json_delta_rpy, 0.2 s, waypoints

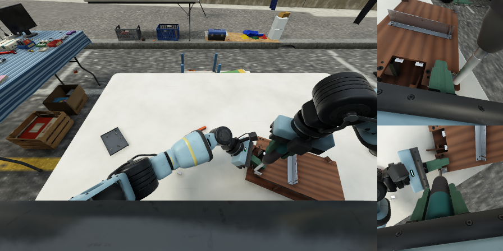R 342 -261 248, 4 1 -100, -40 -92 -2, 32. L 360 -286 94, -37 -82 -45, -91 41 0, 0. Base. Camera 155 1 610, 62 0 -78, 0 -100 0

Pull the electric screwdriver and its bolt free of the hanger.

{"right": {"position": {"x": 0.5, "y": -0.5, "z": 0.6}, "grip": 0.00}, "left": {"position": {"x": 0.2, "y": 1.8, "z": -9.7}, "rotation": {"roll": 1.4, "pitch": -0.3, "yaw": 0.0}}}
